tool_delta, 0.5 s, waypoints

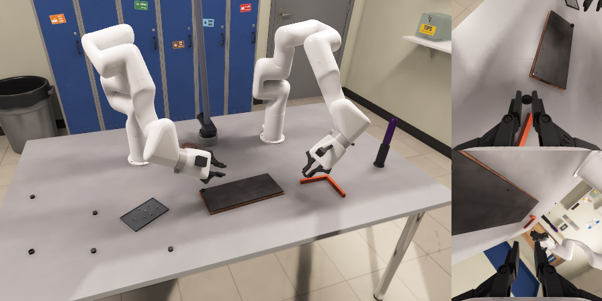R -12 685 947, 84 47 28, 11 -65 75, 24. L 338 707 981, -65 73 -21, -62 -34 71, 16. Camera 816, 1 54 84, 100 -2 0

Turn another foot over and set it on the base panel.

R464520515460467514500 L569582556468543472494
